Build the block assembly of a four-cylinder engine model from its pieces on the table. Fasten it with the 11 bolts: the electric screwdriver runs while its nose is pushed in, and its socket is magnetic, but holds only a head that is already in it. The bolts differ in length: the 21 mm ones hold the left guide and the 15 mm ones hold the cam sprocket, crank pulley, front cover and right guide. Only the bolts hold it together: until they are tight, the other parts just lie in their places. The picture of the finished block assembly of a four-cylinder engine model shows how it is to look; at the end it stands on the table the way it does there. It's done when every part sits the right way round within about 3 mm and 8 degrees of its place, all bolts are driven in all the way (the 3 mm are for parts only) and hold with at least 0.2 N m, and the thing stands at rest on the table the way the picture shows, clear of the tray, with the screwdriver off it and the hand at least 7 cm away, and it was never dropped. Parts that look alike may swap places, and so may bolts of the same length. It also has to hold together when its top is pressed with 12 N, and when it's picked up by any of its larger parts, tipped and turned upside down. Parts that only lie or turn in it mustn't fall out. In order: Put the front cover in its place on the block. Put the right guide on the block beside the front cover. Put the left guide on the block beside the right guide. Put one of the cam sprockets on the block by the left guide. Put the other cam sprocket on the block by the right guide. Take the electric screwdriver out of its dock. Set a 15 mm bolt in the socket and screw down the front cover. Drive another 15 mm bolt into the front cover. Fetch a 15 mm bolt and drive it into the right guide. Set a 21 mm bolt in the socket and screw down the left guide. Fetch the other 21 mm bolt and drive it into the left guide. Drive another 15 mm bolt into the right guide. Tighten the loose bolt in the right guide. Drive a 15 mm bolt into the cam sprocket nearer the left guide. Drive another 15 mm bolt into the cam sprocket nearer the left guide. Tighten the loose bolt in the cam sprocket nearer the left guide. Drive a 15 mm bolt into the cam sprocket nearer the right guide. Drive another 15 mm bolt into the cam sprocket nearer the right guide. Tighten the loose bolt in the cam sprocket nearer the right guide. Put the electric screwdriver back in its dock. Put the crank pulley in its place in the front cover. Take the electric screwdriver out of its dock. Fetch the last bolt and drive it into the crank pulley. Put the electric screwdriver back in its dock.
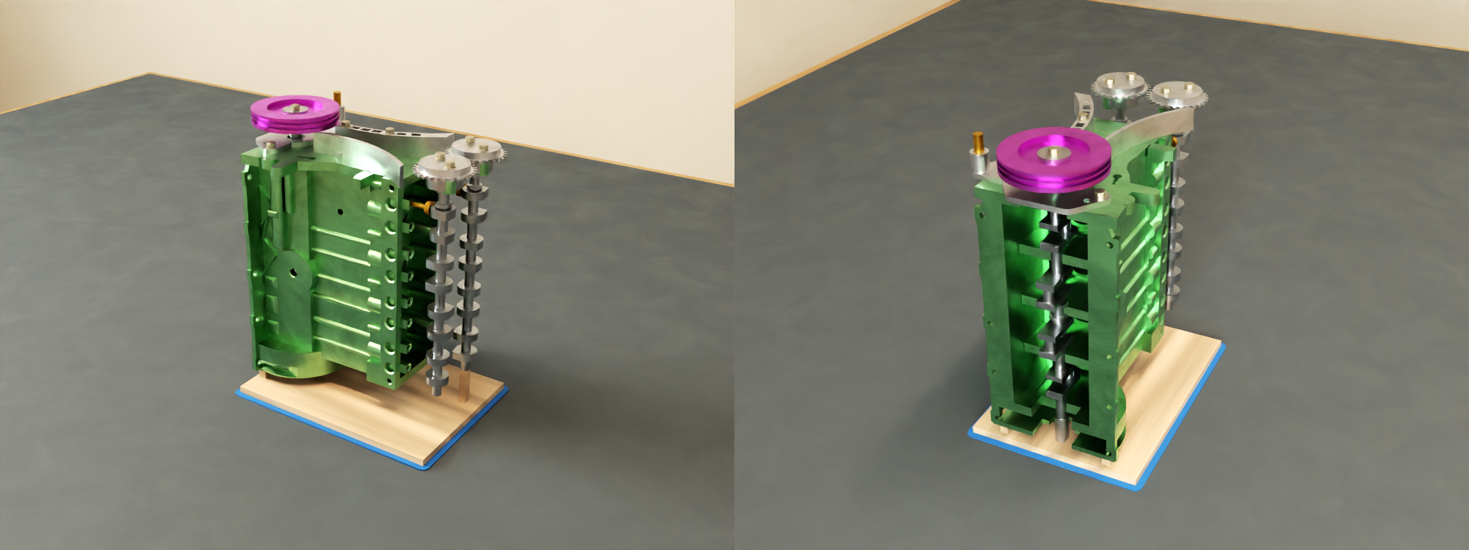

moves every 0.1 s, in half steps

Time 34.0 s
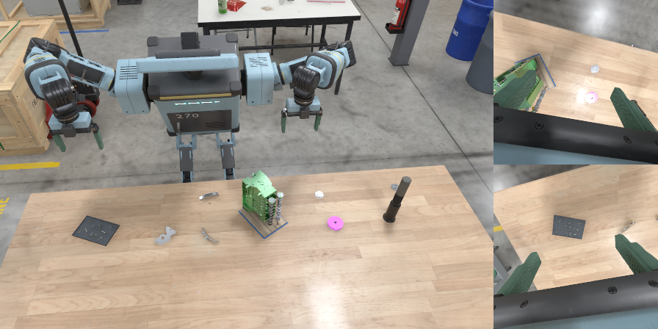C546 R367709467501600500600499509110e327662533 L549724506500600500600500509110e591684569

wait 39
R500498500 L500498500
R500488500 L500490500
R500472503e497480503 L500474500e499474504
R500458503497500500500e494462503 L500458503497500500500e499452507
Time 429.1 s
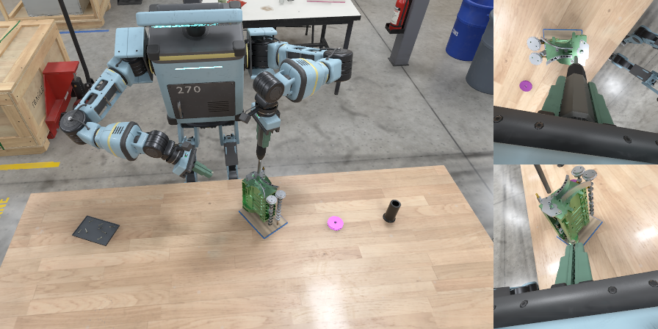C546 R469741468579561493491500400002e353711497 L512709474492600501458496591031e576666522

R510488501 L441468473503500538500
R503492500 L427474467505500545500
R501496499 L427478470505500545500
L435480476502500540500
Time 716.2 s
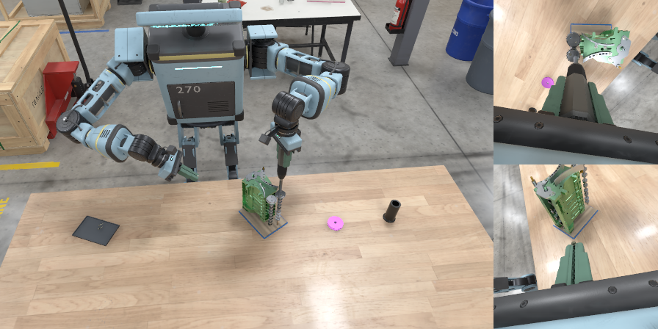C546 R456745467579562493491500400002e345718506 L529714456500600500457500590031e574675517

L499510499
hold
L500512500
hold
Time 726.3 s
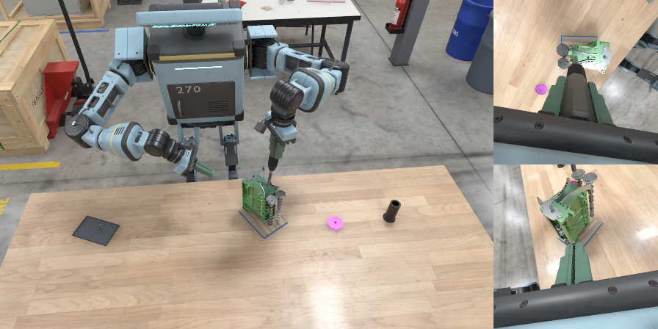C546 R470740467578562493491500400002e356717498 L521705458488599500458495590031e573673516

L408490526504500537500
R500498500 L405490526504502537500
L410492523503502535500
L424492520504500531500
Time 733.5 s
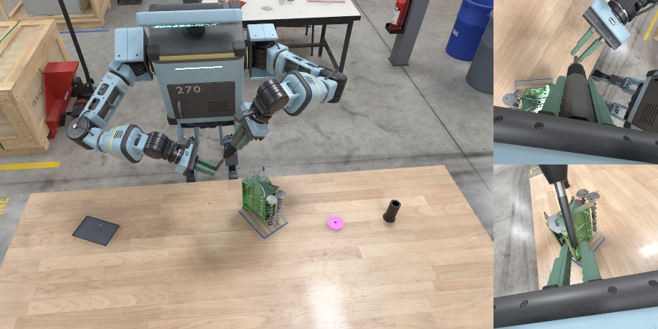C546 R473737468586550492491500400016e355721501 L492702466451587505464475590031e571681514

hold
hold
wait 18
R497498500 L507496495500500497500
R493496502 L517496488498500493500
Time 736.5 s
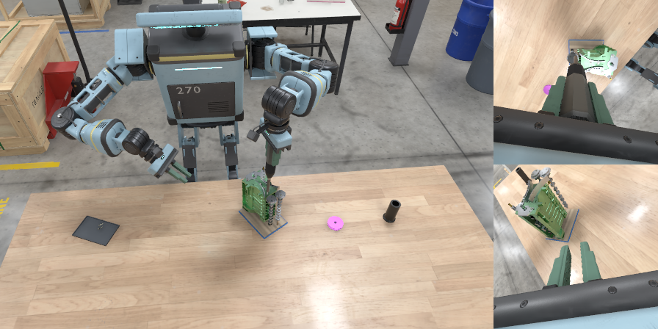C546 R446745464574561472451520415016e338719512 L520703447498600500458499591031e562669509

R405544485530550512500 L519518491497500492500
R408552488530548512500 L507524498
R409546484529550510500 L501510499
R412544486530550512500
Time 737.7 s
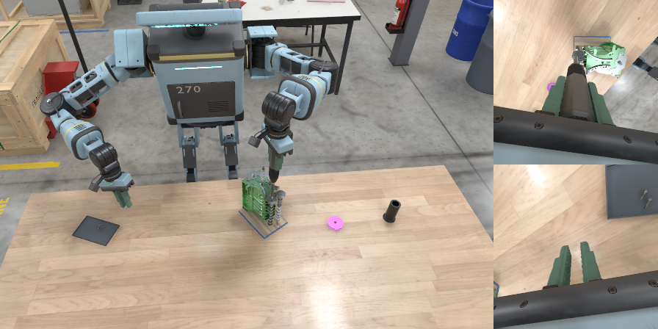C546 R386775458518595475406524526016e324714527 L522707446500600500458500591031e562669509

R408544494530550512500e503496494
R411542496529548510500
R415538498527546512500
R423534497526540510500
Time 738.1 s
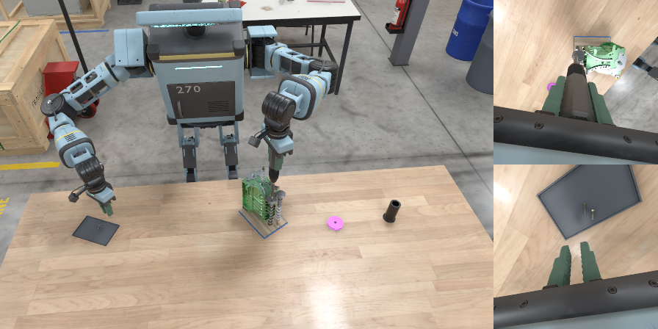C546 R368784457504600493421508561016e325714526 L522707446500600500458500591031e562669509

R442524495517530508500
R462516497512520505500
R480510501507510504500
R493504502501504501500
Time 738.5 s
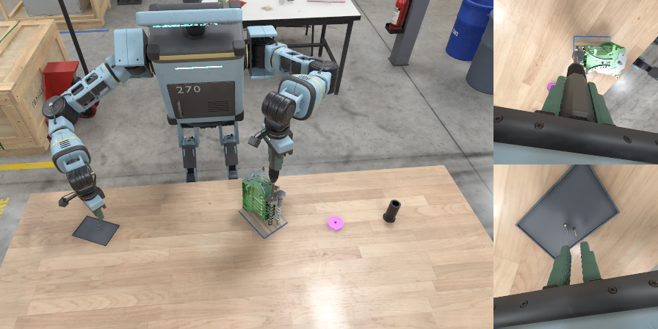C546 R361787457500600501429500571016e327715524 L522707446500600500458500591031e562669509

R500500500
R500498500500500500500
hold
R500500500
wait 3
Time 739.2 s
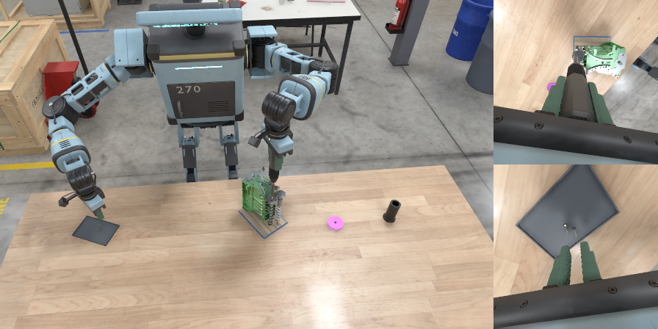C546 R361787457501600500429500571016e327715524 L522707446500600500458500591031e562669509

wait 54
R500500500500500500493
R500506500 L499500501
R500514500 L499502501
R499528501 L500506503
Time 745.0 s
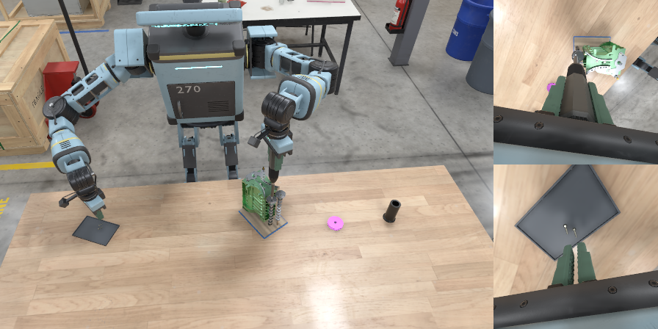C546 R361788457501600501429500571008e327716524 L522707446500600500458500591031e562669509

R499538501 L501508501
R499538501 L500510500
R497532500 L499510501
R500522500499500501503 L499506501
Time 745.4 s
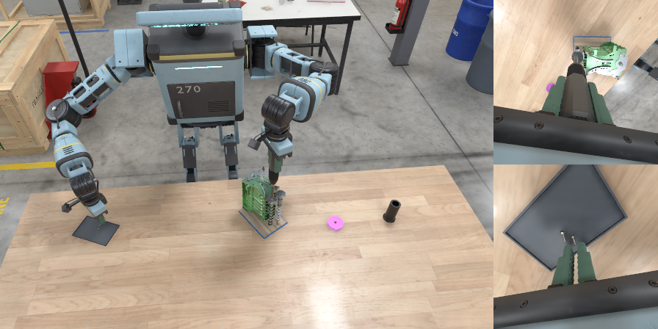C546 R360796457501600501429500571008e329719523 L522710446500600500458500591031e563671509

R501512501499500501503 L500502500
R501506501500500500497
hold
R499500499
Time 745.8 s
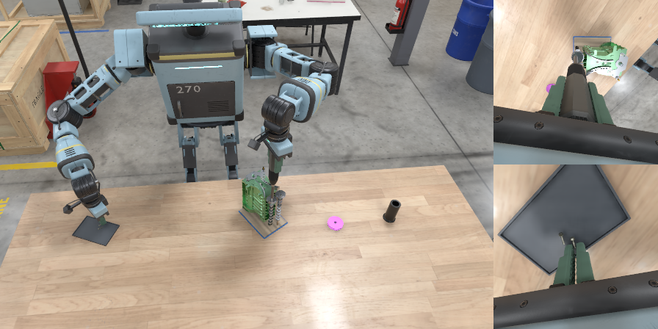C546 R360798457500600500429500571005e329720523 L522710446500600500458500591031e563671509

R496500496
R494500495
R493500493
R494500495
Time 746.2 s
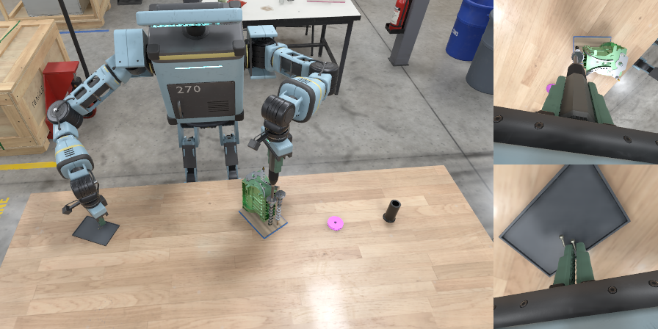C546 R359798456500600501429500571005e329720523 L522710446500600500458500591031e563671509

R496500496
hold
hold
R501502499
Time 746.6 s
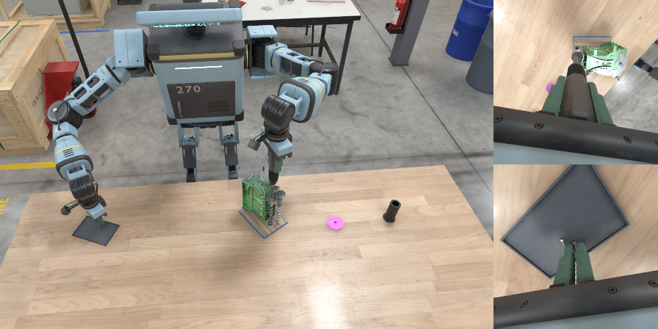C546 R359798456500600501430500571005e329720523 L522710446500600500458500591031e563671509

R501504499
R499506499
R499504499
R500502500
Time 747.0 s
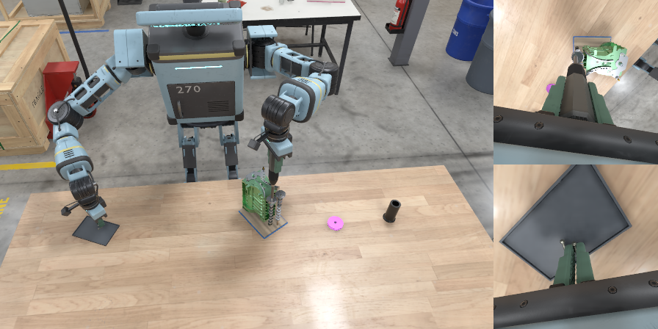C546 R359799455500600500429500571005e330720523 L522710446500600500458500591031e563671509

hold
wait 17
R500502500500500500495
L501500499
L501498499
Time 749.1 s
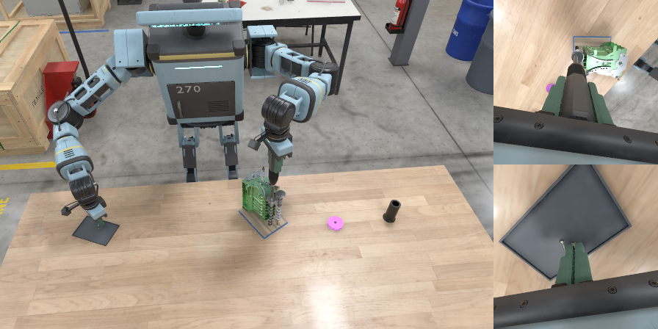C546 R359799456500600500430500571001e330720523 L522710446500600500458500591031e563671509

L500494500
hold
hold
hold
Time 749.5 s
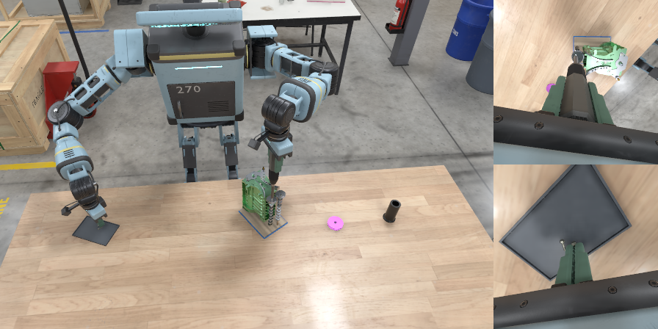C546 R359799456500600500430500571002e330720523 L522709446500600500458500591031e563671509

L500500500
L499502501
L499502501
L497500500
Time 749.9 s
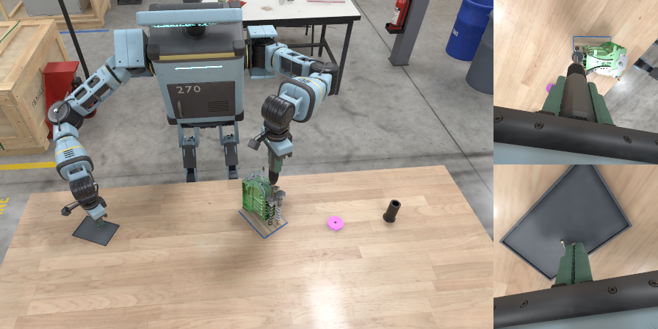C546 R359799455500600500429500571002e330720523 L522710446500600500458500591031e563671509

hold
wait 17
R500500500
R500492500 L500500500
R501480501 L501498499
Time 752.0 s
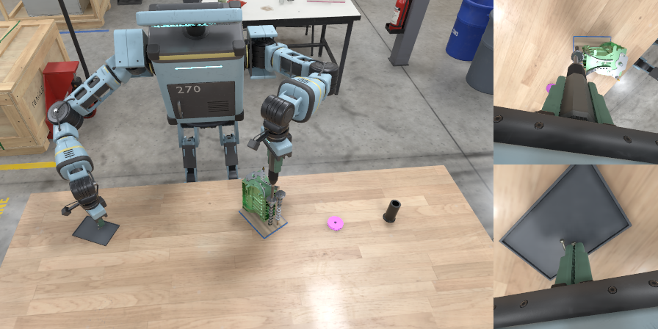C546 R359798456500600500429500571002e330720523 L522710446501600500458500591031e563671509

R510464501496494499500 L503496500
R526454502491484498500 L501494501
R548450501484470494500 L501494501
R568452503478456491500
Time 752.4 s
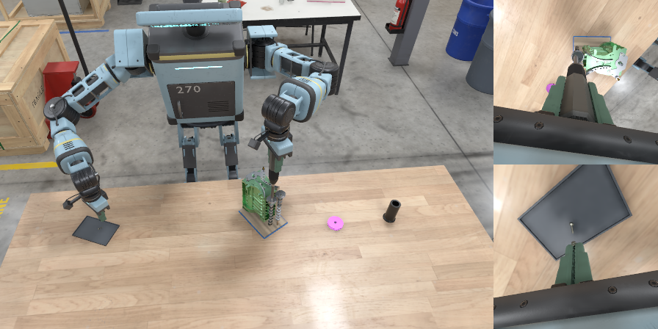C546 R363791456501600496424504565002e326716525 L522709446500600500458500591031e563671509

R585454505474446490500
R592456506473444488500 L500502500
R595458506471442490500
R594458508470442488500e497492500 L500502500
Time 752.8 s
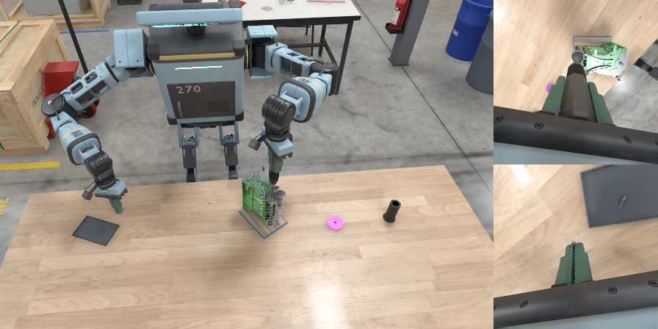C546 R384780457516596477405521522002e324715527 L522710446500600500458500591031e563671509

R594456508471442487500
R594456510473442488500
R598456512471442490500
R598456512470444488500
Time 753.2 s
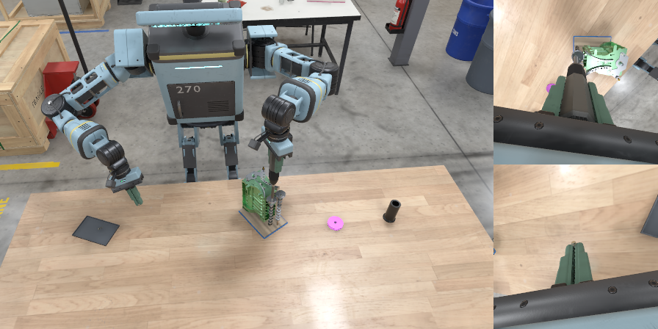C546 R404770459536588468408528474002e325715526 L522710446500600500458500591031e563671509

R598456512471444487500
R597456510471442487500
R597456510470442488500e524504468
R595456512471442490500
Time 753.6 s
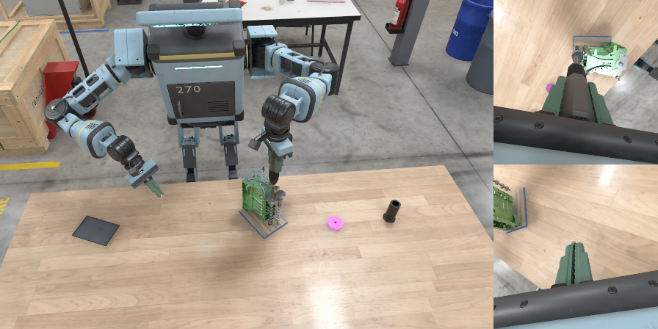C546 R425761462557577470430525433002e330717520 L522710446500600500458500591031e563671509

R595454515471442490500
R593454518471442490500
R590456518470444488500
R586458516473446488500
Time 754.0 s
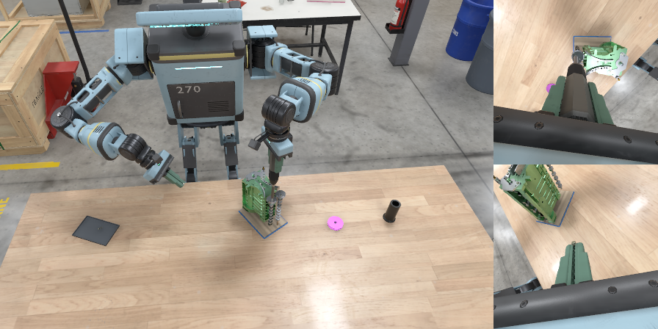C546 R443752465571568481463513408002e338719512 L522710446500600500458500591031e563671509

R566466514478458491500
R544476511486470495500
R524488506491484498500
hold
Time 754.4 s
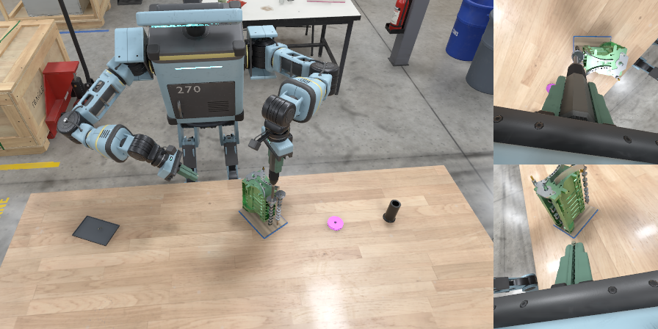C546 R456745467579561493491500400002e345720507 L522710446500600500458500591031e563671509

hold
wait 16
L500498500
L500494500
L499492499
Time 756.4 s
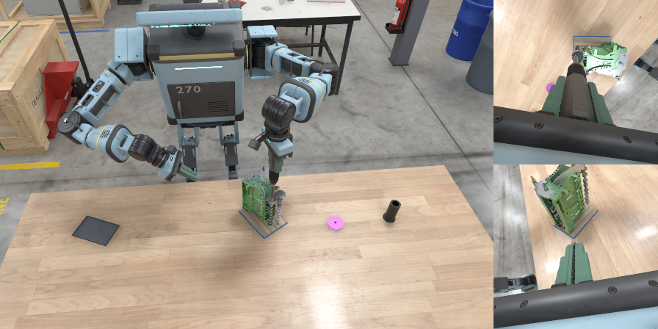C546 R456745467579561493491500400002e345720507 L522709446500600501458500591031e563671509

hold
L499496499
L499500499
L501504499
